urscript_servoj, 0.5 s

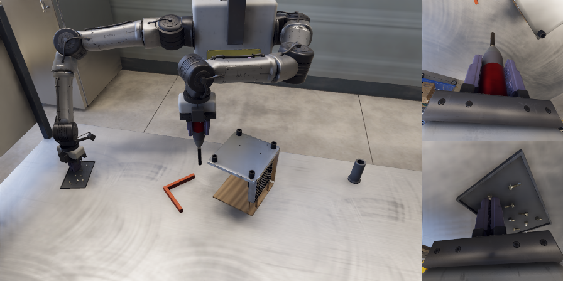R joints 69 89 -120 89 89 -36 29, 278 -651 16, 6 -3 -100, 48 88 0, 2. L joints 96 -11 -80 56 90 -101 68, 549 -150 395, -1 0 -100, 0 100 0, 34. Torso joints 369. Base. Camera 1281 -154 960, -77 4 -64, 6 100 -1
servoj([1.2045, 1.5601, -2.0937, 1.5468, 1.5446, -0.6288, 0.5143]) # right
rq_move(250) # right
servoj([1.6695, -0.1907, -1.3917, 0.9810, 1.5632, -1.7618, 1.1797]) # left
rq_move(164) # left
set_torso([0.369])
set_base([0.000, 0.000, 0.0000])

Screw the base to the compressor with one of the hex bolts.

servoj([1.2441, 1.5738, -2.0248, 1.6127, 1.5733, -0.7876, 0.5661]) # right
rq_move(255) # right
servoj([1.6512, -0.1822, -1.4009, 0.9920, 1.5414, -1.7388, 1.1772]) # left
rq_move(255) # left
